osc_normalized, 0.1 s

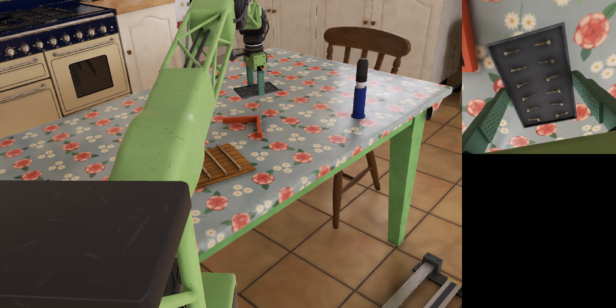R 1148 -96 76, 0 0 -100, 90 43 0, 96. Base. Camera -300 -217 633, 86 14 -50, 12 -99 -7

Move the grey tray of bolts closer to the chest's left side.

[0.000, 0.000, 0.000, 0.000, 0.000, 0.000, -0.65, -0.135, 0.126, 0.008]
